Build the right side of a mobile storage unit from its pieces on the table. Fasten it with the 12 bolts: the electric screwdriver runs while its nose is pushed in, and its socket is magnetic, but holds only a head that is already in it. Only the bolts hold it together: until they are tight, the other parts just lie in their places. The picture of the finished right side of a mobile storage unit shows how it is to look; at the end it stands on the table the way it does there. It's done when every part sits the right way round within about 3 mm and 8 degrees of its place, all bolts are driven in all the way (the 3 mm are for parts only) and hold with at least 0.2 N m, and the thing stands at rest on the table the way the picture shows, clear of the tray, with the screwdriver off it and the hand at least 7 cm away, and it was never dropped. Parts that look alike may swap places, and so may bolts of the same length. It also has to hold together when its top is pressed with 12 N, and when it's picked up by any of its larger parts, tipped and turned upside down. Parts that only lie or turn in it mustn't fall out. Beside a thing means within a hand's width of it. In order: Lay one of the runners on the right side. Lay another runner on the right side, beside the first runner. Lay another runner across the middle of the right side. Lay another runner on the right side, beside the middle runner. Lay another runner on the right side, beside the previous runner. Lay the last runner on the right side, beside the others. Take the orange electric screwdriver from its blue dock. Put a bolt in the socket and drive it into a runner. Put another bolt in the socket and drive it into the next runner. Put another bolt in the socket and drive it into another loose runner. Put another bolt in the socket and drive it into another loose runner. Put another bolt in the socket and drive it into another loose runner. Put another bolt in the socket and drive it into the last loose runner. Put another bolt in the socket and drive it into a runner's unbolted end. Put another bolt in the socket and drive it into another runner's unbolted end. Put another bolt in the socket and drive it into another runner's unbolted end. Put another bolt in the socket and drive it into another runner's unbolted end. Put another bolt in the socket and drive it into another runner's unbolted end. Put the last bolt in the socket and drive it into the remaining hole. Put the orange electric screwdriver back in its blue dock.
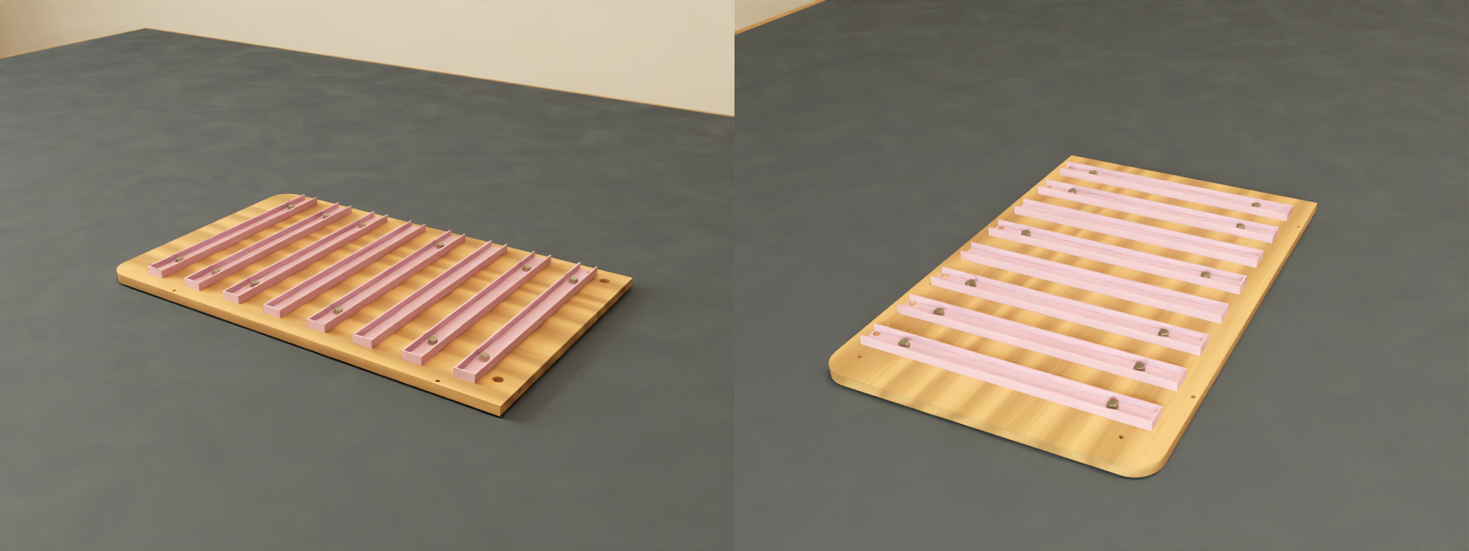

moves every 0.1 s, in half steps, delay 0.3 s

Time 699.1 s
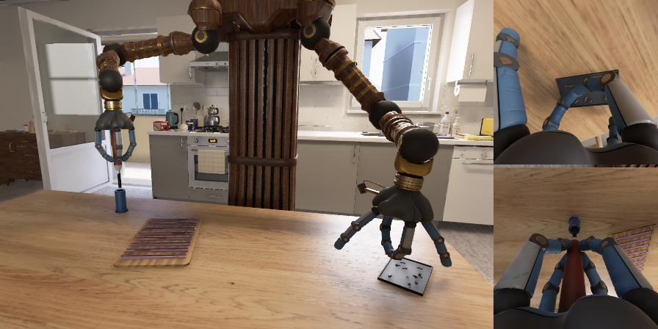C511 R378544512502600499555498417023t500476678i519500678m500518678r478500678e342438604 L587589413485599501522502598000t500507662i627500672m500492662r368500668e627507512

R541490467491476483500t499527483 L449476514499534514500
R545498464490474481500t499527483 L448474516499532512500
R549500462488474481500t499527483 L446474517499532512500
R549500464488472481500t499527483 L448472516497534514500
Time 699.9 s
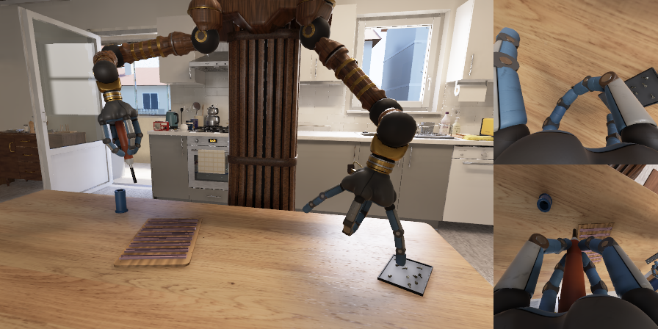C511 R395540497527596491576473441023t500476678i519500678m500518678r478500678e342444599 L564578418470595509564514575000t500507662i627500672m500492662r374500671e626505508

R550502460483476482500t499527483 L447474513493532515500
R549502462481476482500t499527483 L448472516492532517500
R549502462479476482500t499527483 L450472518492530517500
R549502462479478484500t499527483e516550473 L450474518491530515500e491496487
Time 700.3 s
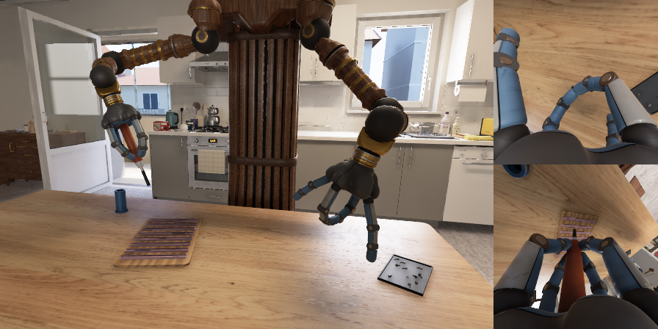C511 R408541487544589487581454464022t500476678i519500678m500518678r478500678e344454593 L550572422462591513580526554000t500507662i627500672m500492662r374500671e625504506

R551502462479478484500t499527483 L450474516491530515500
R549502462477478484500t499527483 L453474512490530517500m500503499
R549504462477478484500t499527483e524556474 L451476514490530519500
R550502460477480484500t499527483 L448474516488530517500
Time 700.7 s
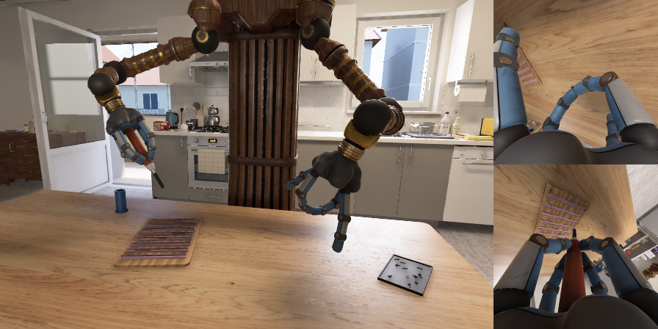C511 R418542479556581483579441484022t500476678i519500678m500518678r478500678e348465588 L539567425455588516586537534000t500507662i627500672m500492662r374500671e623504504

R552502460475482484500t499527483 L449474514488528517500t500498498
R551502464473482486500t499527483r537497474e532554475 L449476514488528519500
R551500462473482486500t499527483 L448476516486528519500
R550500460473484486500t499527483 L446476515486528519500
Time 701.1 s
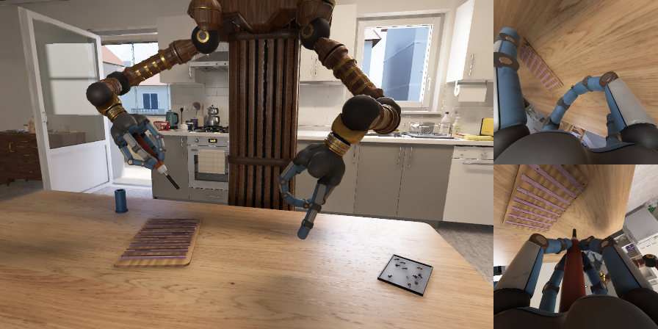C511 R431543468571568480570430511022t500476678i519500678m500517678r478500678e354478583 L526561427448583520585552507000t500508662i627500672m500493663r374500671e620504502

R552504460473484486500t499527483 L446476515486526519500e483500484
R552504460471486485500t499527483e543554468 L450474516484526519500
R552504460471486485500t499527483 L450472516484526521500
R549504462471486485500t499527483m502459467 L450472516484526521500
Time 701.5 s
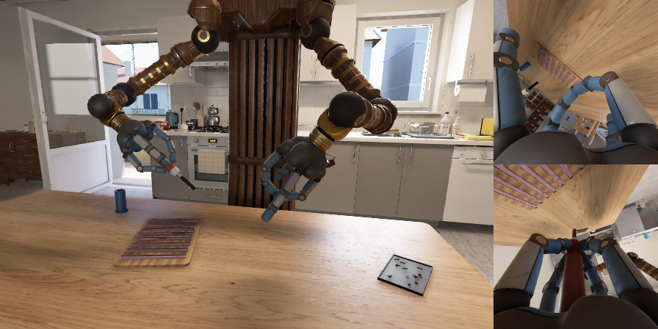C511 R443544459581555478559427535022t500476678i519500678m500517678r478500678e362490577 L513555431441577523576563483000t500508662i627500672m500493662r374500671e616504499

R547506464471488485500t499527483 L448472516484526521500
R543506468475490488500t499527483e545536464 L449474514484524519500
R532502477481492492500t499527483 L451476512486524519500
R519500486486496495500t499527483 L455478512486522519500
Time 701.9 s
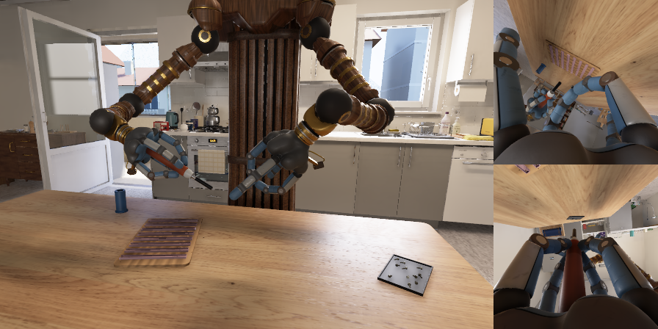C511 R453545451588541477547430554022t500476678i519500678m500517678r478500678e374502569 L503550433436572526562569463000t500508662i627500672m500493662r374500671e612505497

R510498495t499527483 L465482511489516513500
R504496502498500500500t499527483 L479488508493510509500
Rt499527483 L492492503497506506500
Rt499527483 L498496502
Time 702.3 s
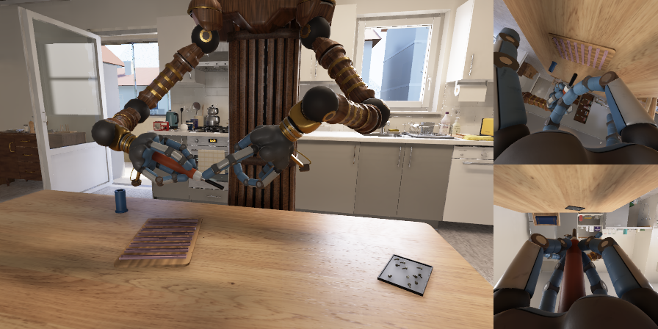C511 R458545447591535477541434563022t500476678i519500678m500517678r478500678e379506566 L493545435432567530546571447000t500508662i627500672m500493662r374500671e607505495

Rt499527483
Rt499527483
Rt499527483
Rt499527483
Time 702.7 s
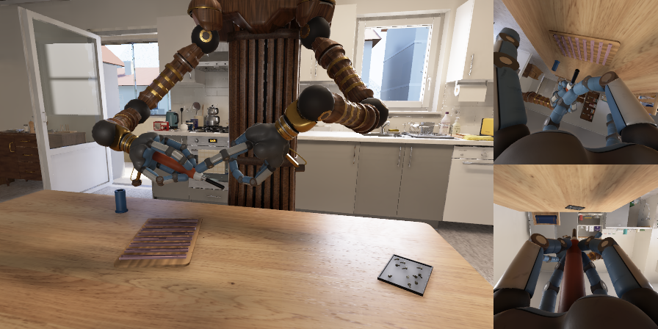C511 R458545447591535477541434563022t500476678i519500678m500517678r478500678e379506566 L491544436431566531543571445000t500508662i627500672m500493662r374500671e606505494

Rt499527483
Rt499527483
Rt499527483
Rt499527483
Rt499527483
Rt499527483
Rt499527483
Rt499527483
Rt499527483
Rt499527483
Rt499527483
Rt499527483
Rt499527483
Rt499527483
Rt499527483
Rt499527483
Rt499527483
Rt499527483
Rt499527483r537496475
Rt499527483
Rt498527483
Rt498527483
Rt498527483
Rt498527483
Rt498527483
Rt498527483
Rt498527483
Rt498527483
Rt498527483
Rt498527483
Rt498527483
Rt498527483
Rt498527483 Lm499502498
Rt498527483
Rt498527483
Rt498527483
Rt498527483
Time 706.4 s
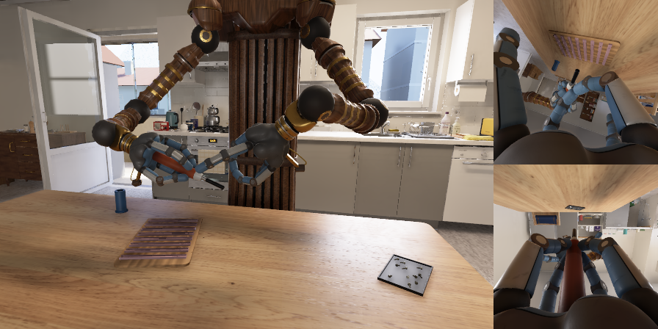C511 R458545447591535477541434563022t500475678i519500678m500517678r478500678e379506566 L491544436431566531543571445000t500508662i627500672m500493662r374500671e606505494

Rt498527483
Rt498527483
R502496502t498527483 L502500502500498500500
R504494500502500504500t498527483 L502502502502494498500m500503498
R508492499503498510500t498527483 L504504504508490497500e502500498
R512488499504498518500t498527483 L506506503514484495500
R516484497506498523500t498527483e465452465 L508510501517476493500
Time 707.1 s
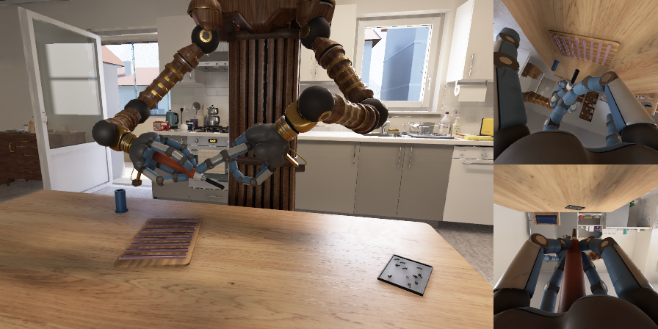C511 R458545447590537478542435563022t500475678i519500678m500517678r478500678e378505565 L491545436431566530545572447000t500508662i627500672m500493662r374500671e606505495

R514482497506496525500t498527483 L510510503519474494500
R514484499506496523500t498527483 L510512505521472494500
R510488499505498516500t498528483 L510512505523472492500
R506492501501500508500t498528483 L508512505523472492500
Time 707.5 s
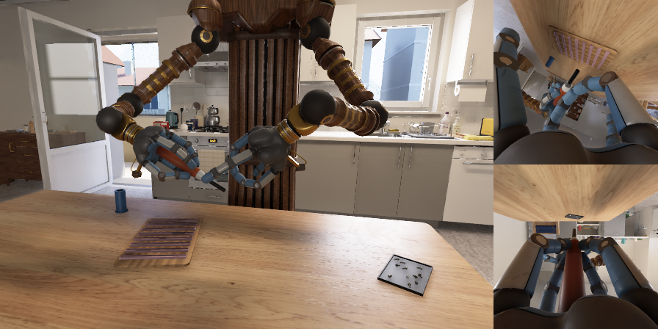C511 R461543446584551482550439561022t500475678i519500678m500517678r478500678e371496559 L493547436429565528555575464000t500508662i627500672m500493662r374500671e608508498

R502496502500500504500t498527483 L508512503521472492500
Rt498528483 L508512503521474494500e503508512
Rt498528483 L508510505521474494500
Rt498528483 L510510503523472494500
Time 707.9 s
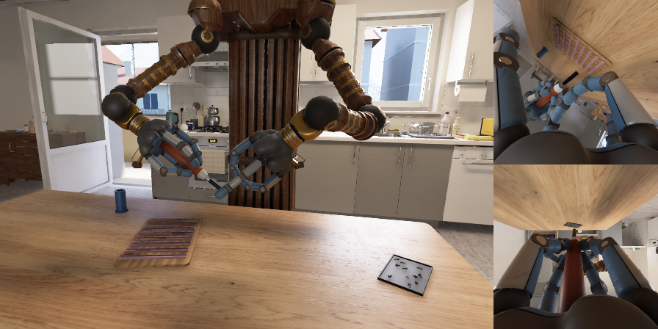C511 R462542446580558483555442561022t500475678i519500678m500517678r478500678e369491555 L494550436428565523565575491000t500508662i627500672m500493662r374500671e608511503

Rt498528483 L510510503523472494500
Rt498528482 L510512503523472494500
Rt498528482 L510512503522474496500
Rt498528482 L510512503520474496500
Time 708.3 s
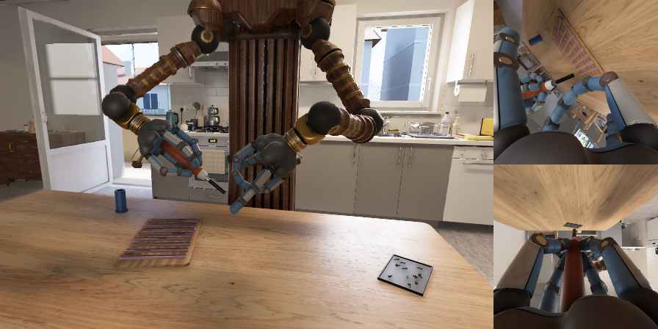C511 R462542446580558483555442561022t500475678i519500678m500517678r478500678e369491555 L496553436426565518567571522000t500508662i627500672m500493662r374500671e609514508

Rt498528482 L510512501522472496500
Rt498528482 L508512503522472496500e499508516
Rt498528482 L508512503522472496500
Rt498528482 L508512503522474496500
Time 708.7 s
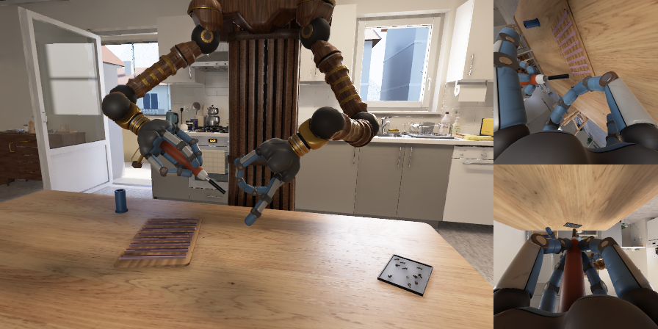C511 R462542446580558483554442561022t500475678i519500678m500517678r478500678e369491555 L498556435424564514562563548000t500508662i627500672m500493662r374500671e608518513

Rt498528482 L508512503522474498500m501503498
Rt498528482 L510512503522472498500
Rt498528482 L510512503522472498500
Rt498528482 L508512503522474500500
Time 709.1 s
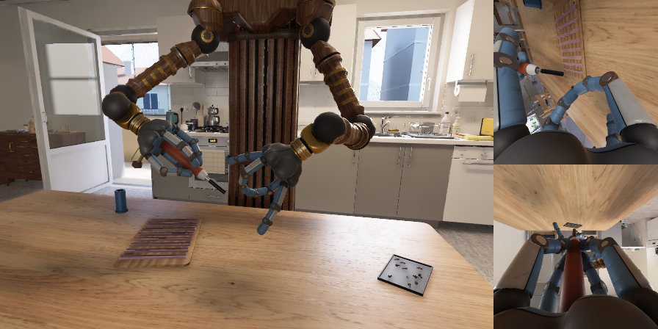C511 R462542446580558483554442561022t500475678i519500678m500517678r478500678e369491555 L499559436424564510552552567000t500508662i627500672m500493662r374500671e607521519

Rt498528482 L508512505524474500500
Rt498528482r537496474 L510512505524472498500
Rt498528482 L510510503522472498500e492510519
Rt498528482 L508510503522474500500
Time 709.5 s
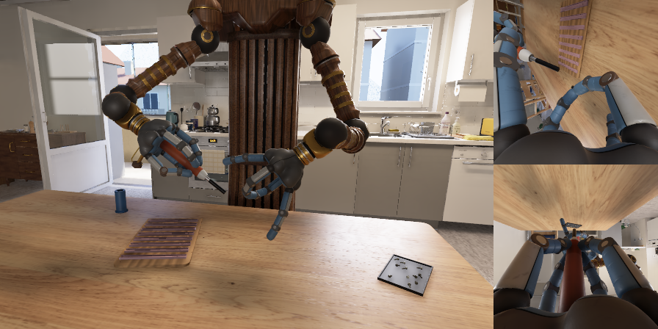C511 R462542446580558483554442561022t500475678i519500678m500517678r478500678e369491555 L501562436423563504534535587000t500508662i627500672m500493662r374500671e604524525

Rt498528482 L508510503522474500500
Rt498528482 L502510504520476500500
Rt498528482 L490510505516482499500
Rt498528482 L477506508510488501500
